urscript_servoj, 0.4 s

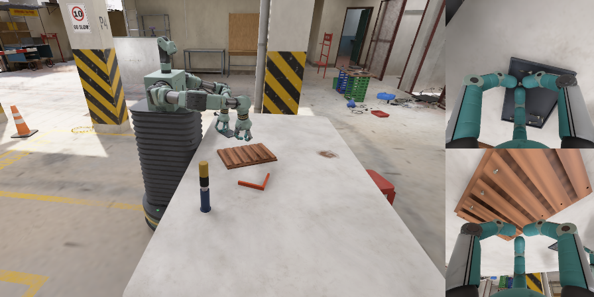R joints 101 43 -110 97 -99 75 77, 536 -199 117, 7 23 -97, -67 73 12, 14, tips 0 -15 133, 12 7 133, -13 7 133. L joints 67 39 -87 124 -140 108 134, 354 140 4, -10 -4 -99, 10 99 -5, 11, tips 0 13 132, 12 -7 133, -12 -7 132. Torso joints 302. Base. Camera 585 -1430 702, -13 88 -47, 99 14 0
servoj([1.7604, 0.7573, -1.9209, 1.6969, -1.7345, 1.3012, 1.3431]) # right
rq_move(230) # right
set_thumb([0.000, -0.015, 0.133]) # right
set_index([0.012, 0.007, 0.133]) # right
set_middle([-0.013, 0.007, 0.133]) # right
servoj([1.1710, 0.6807, -1.5223, 2.1676, -2.4456, 1.8812, 2.3422]) # left
rq_move(235) # left
set_thumb([0.000, 0.013, 0.132]) # left
set_index([0.012, -0.007, 0.133]) # left
set_middle([-0.012, -0.007, 0.132]) # left
set_torso([0.302])
set_base([0.000, 0.000, 0.0000])

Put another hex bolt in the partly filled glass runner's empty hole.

servoj([1.7451, 0.8065, -1.7593, 1.9097, -1.6697, 1.0997, 1.5860]) # right
set_index([0.012, 0.007, 0.132]) # right
servoj([1.1637, 0.6790, -1.5218, 2.1597, -2.4497, 1.8781, 2.3471]) # left
rq_move(255) # left
set_thumb([0.000, 0.010, 0.130]) # left
set_index([0.007, -0.004, 0.130]) # left
set_middle([-0.007, -0.004, 0.129]) # left
